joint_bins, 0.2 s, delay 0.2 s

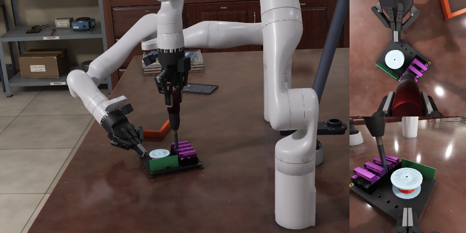R joints -3 87 -55 49 7 88 117, 491 -12 797, -68 52 -52, 60 80 1, 0. L joints 84 33 59 96 -28 69 -167, 373 13 971, 1 2 -100, -51 -86 -2, 38. Camera 175 1571 1524, 12 -92 -36, -99 -10 -7

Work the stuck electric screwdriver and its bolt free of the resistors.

128 128 128 128 128 128 128 0 129 130 131 127 127 130 119 82
